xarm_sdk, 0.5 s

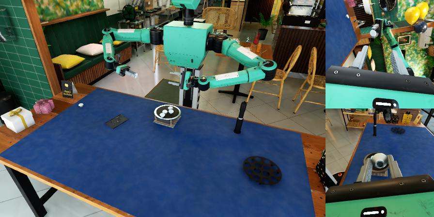R 449 -243 313, -1 96 -28, 97 8 24, 36. L 467 34 351, 1 -100 0, -35 0 94, 52. Base. Camera 1598 478 915, -76 -34 -55, -40 91 0
right.set_servo_cartesian([448.6, -242.5, 313.1, 139.7, -68.7, 133.2])
right.set_gripper_position(275)
left.set_servo_cartesian([466.5, 34.5, 350.7, 90.0, -20.2, 0.7])
left.set_gripper_position(399)
base.move(0.0, 0.0, 0.0)

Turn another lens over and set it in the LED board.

right.set_servo_cartesian([468.0, -145.8, 345.3, 96.3, -71.0, 174.7])
right.set_gripper_position(2)
left.set_servo_cartesian([467.6, -74.0, 350.5, 89.9, -20.2, 1.0])
